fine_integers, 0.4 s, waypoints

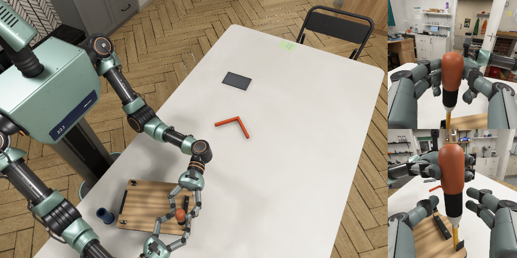R 641 -108 211, 13 99 -3, 99 -13 -1, 43, tips 0 -30 145, 12 30 146, -12 29 146. L 642 -94 256, 22 -98 0, -98 -22 3, 27, tips 0 22 144, 12 -22 146, -12 -23 146. Base. Camera 833 -250 1088, -32 46 -83, 86 51 -5
64079,-10791,21056,-13321,-11601,-12824,4267,0,-3028,14529,1152,2991,14612,-1151,2907,14642,64200,-9428,25607,13806,-10683,13441,2732,0,2196,14434,1151,-2226,14598,-1152,-2268,14613,0,0,0

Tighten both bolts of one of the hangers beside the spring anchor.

64079,-10791,21456,-13567,-11417,-13074,4311,0,-3128,14529,1151,2939,14589,-1151,2933,14650,64200,-9428,26407,13541,-10869,13191,1348,0,-905,12845,1151,224,13615,-1152,175,13714,10,-8,3
